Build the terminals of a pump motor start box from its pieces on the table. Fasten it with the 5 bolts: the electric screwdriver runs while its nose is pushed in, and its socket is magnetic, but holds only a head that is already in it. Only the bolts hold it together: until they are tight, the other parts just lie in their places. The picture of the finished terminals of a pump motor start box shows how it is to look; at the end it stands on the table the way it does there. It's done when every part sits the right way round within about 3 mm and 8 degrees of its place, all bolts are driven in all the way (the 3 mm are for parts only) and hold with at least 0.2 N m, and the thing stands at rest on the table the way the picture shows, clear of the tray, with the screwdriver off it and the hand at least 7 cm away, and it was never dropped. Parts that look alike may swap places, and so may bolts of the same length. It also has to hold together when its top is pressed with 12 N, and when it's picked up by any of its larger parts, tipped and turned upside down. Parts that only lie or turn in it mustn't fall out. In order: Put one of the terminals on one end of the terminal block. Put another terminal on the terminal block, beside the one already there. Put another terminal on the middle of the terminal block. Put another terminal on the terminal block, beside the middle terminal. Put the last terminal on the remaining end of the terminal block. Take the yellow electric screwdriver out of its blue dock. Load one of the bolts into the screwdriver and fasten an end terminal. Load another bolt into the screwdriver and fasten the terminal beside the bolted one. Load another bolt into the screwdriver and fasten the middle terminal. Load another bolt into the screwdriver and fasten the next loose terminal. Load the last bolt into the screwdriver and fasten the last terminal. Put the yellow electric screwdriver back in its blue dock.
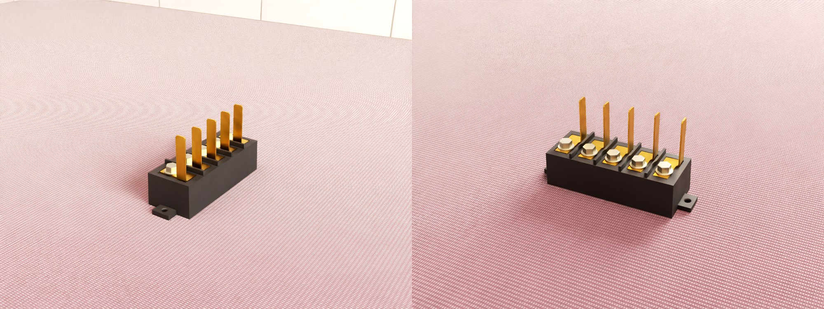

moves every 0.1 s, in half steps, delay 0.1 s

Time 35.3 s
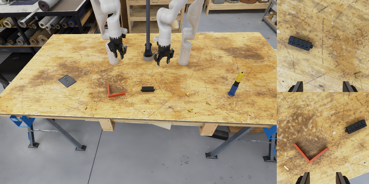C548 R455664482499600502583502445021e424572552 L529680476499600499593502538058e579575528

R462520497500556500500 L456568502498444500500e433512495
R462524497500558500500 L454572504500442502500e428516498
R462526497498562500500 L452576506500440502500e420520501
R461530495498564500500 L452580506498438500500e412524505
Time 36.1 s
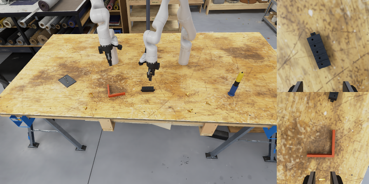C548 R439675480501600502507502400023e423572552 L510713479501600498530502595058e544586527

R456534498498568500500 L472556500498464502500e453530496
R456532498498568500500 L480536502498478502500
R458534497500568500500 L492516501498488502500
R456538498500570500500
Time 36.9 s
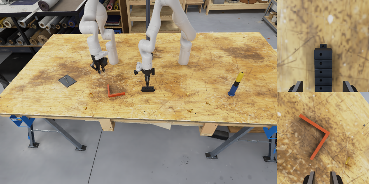C548 R420691478503600501418502442023e423574546 L504723479501600498505502600058e537591527

R456544498500572502500
R456542498498572500500
R454542498498572500500
R454542498500572502500
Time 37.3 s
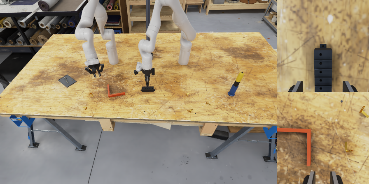C548 R409701478502600499400502498023e423576540 L504723479501600498505502600058e537591527

R455544496500572502500
R455546494500570500500
R455548494498572500500
R453548494498572500500
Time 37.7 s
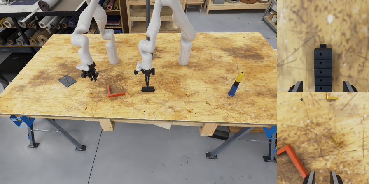C548 R401709477501600499409502542023e422580532 L504723479501600498506502600058e537591527

R455550496500572500500
R455552496500572500500
R459550495500568502500
R462544497500562502500
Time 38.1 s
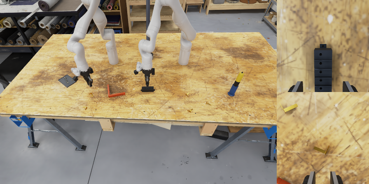C548 R392720476501600499443502582023e421586522 L504723479501600497506502600058e537591527

R470534496498546500500
R480520496498530500500
R490508499
R498502498
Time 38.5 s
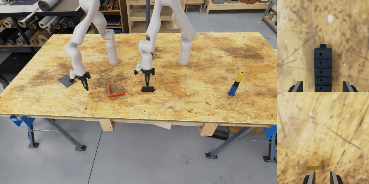C548 R386726475500600498471502596023e420589517 L504723479501600497506502600058e537591527

R500500500500500500500
hold
R500500500
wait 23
L500506500
L502516500
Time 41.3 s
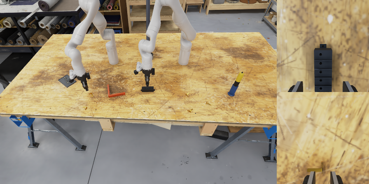C548 R386726475500600498471502596023e420589517 L504724479501600497506503600058e537591527

L504530500
L504540500
L502542502
L500538502
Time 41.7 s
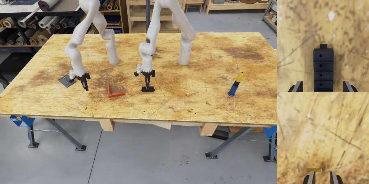C548 R386726475500600498471502596023e420589517 L505730479501600498506502600058e534595523

L500532500
L500530500
L500526500
L500516500500500500474
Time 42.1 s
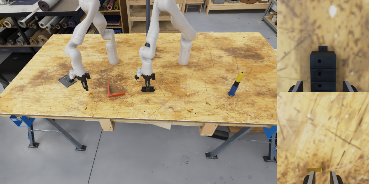C548 R386726475500600498471502596023e420589517 L505737479501600498506502600058e532598521

L500508500
hold
hold
hold
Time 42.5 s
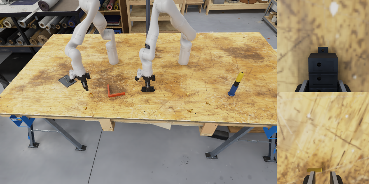C548 R386726475500600498471502596023e420589517 L505738479501600498506502600036e532598520

hold
L500500500500500500495
hold
hold
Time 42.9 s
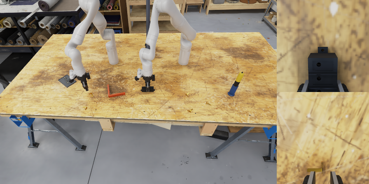C548 R386726475500600498471502596023e420589517 L505739479501600498506502600036e532598520

hold
hold
hold
Le543494458
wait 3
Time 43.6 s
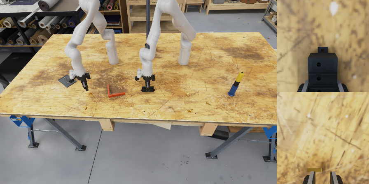C548 R386726475500600498471502596023e420589517 L505738479501600498505502600036e537598515

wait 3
L500498500
L500494500
L500488500500498502500
L500484498500496500500
